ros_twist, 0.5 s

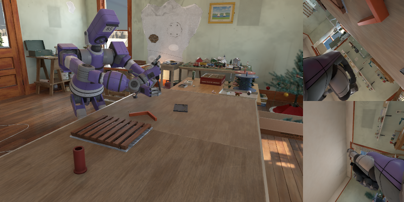R 554 221 1092, -54 69 49, 84 49 23, 0, tips 67 95 79, 21 34 77, 5 30 65, -11 30 63. L 592 234 906, 42 91 5, -91 41 11, 0, tips 18 -40 107, 19 -52 109, 7 -45 62, -10 -43 56. Base. Camera 1610 -568 1237, -78 56 -29, 57 82 2

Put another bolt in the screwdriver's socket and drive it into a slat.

right_twist: {linear: {x: 0.000, y: 0.000, z: 0.000}, angular: {x: 0.00, y: 0.00, z: 0.00}}
right_gripper: {position: 0.000}
right_thumb: {thumb_x: 0.000, thumb_y: 0.000, thumb_z: 0.000}
right_index: {index_x: 0.000, index_y: 0.000, index_z: 0.000}
right_middle: {middle_x: 0.000, middle_y: 0.000, middle_z: 0.000}
right_ring: {ring_x: 0.000, ring_y: 0.000, ring_z: 0.000}
left_twist: {linear: {x: -0.009, y: -0.006, z: -0.004}, angular: {x: 0.00, y: 0.00, z: 0.03}}
left_gripper: {position: 0.000}
left_thumb: {thumb_x: 0.000, thumb_y: 0.000, thumb_z: 0.000}
left_index: {index_x: 0.000, index_y: 0.000, index_z: 0.000}
left_middle: {middle_x: 0.000, middle_y: 0.000, middle_z: 0.000}
left_ring: {ring_x: 0.000, ring_y: 0.000, ring_z: 0.000}
cmd_vel: {linear: {x: 0.000, y: 0.000}, angular: {z: 0.000}}
